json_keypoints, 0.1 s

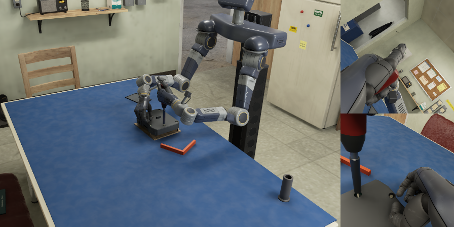R 590 24 828, -14 42 -90, 80 58 14, 3, tips 18 34 106, 18 61 107, 6 43 74, -10 40 66, -21 39 60. L 506 35 1037, -47 -85 26, -88 43 -19, 0, tips 69 -94 79, 21 -45 89, 5 -34 78, -11 -28 63, -27 -38 72. Base. Camera 1361 1496 1728, -46 -76 -45, -86 51 2
{"right": {"points": [607.7, -26.2, 935.6, 581.0, 17.0, 826.2, 599.7, 30.6, 829.5], "thumb": [17.6, 33.6, 106.3], "index": [18.0, 60.7, 107.5], "middle": [6.3, 43.2, 73.9], "ring": [-9.8, 40.3, 65.9], "little": [-21.2, 39.1, 59.6]}, "left": {"points": [562.0, 136.4, 1006.2, 497.4, 39.1, 1035.4, 515.0, 30.6, 1039.3], "thumb": [68.9, -93.6, 79.0], "index": [21.4, -45.4, 88.7], "middle": [5.1, -34.0, 78.0], "ring": [-11.1, -28.4, 63.3], "little": [-27.3, -38.0, 71.7]}, "base": [0.0, 0.0, 0.000]}

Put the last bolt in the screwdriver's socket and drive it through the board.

{"right": {"points": [607.5, -26.2, 935.7, 580.9, 17.0, 826.3, 599.4, 30.5, 829.6], "thumb": [17.6, 33.8, 106.6], "index": [17.8, 60.8, 107.9], "middle": [6.2, 43.3, 73.6], "ring": [-9.8, 40.4, 65.6], "little": [-21.0, 39.3, 59.3]}, "left": {"points": [561.9, 136.9, 1005.1, 497.0, 39.4, 1033.6, 514.9, 30.8, 1037.5], "thumb": [64.8, -95.2, 79.6], "index": [21.5, -43.8, 84.1], "middle": [5.1, -35.8, 71.7], "ring": [-10.8, -30.7, 58.9], "little": [-27.4, -38.8, 69.3]}, "base": [-0.2, 0.2, 0.000]}
